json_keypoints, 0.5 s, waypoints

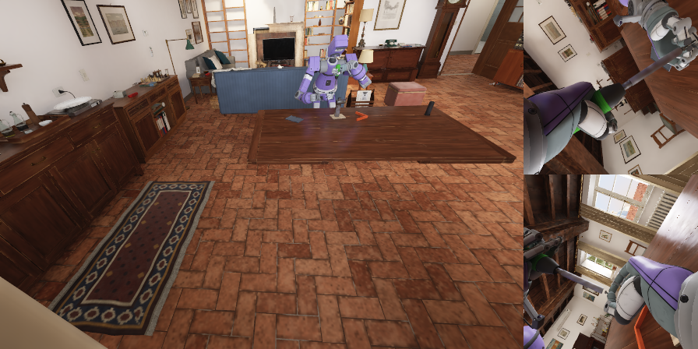R 582 -39 959, 7 96 29, 100 -8 4, 0, tips 18 41 106, 19 53 107, 7 45 63, -10 43 57. L 636 -70 1127, 92 -38 -11, 39 92 8, 0, tips 14 -39 123, 18 -47 124, 7 -40 76, -10 -39 73. Base. Camera 2657 -526 1571, -80 -9 -59, -7 100 -5
{"right": {"points": [573.3, -153.7, 924.6, 571.7, -38.2, 958.6, 591.6, -39.9, 959.4], "thumb": [18.4, 40.8, 105.7], "index": [19.0, 53.2, 107.3], "middle": [6.6, 44.5, 63.2], "ring": [-9.8, 43.1, 56.6]}, "left": {"points": [526.2, -24.6, 1140.0, 640.2, -61.3, 1127.7, 632.4, -79.6, 1126.1], "thumb": [13.9, -39.1, 123.0], "index": [17.5, -46.9, 124.2], "middle": [6.7, -40.2, 75.7], "ring": [-9.6, -38.9, 73.0]}, "base": [0.0, 0.0, 0.000]}

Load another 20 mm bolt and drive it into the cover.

{"right": {"points": [573.0, -154.0, 928.6, 571.2, -38.5, 962.4, 591.3, -40.2, 963.2], "thumb": [18.7, 44.8, 103.5], "index": [19.0, 50.5, 106.1], "middle": [6.6, 44.6, 63.2], "ring": [-9.8, 43.2, 56.6]}, "left": {"points": [526.0, -24.5, 1141.5, 639.9, -61.2, 1128.6, 632.1, -79.5, 1126.9], "thumb": [21.9, -64.3, 111.8], "index": [22.5, -22.7, 111.1], "middle": [6.9, -40.9, 70.9], "ring": [-9.7, -40.5, 66.0]}, "base": [-0.1, 0.1, 0.000]}
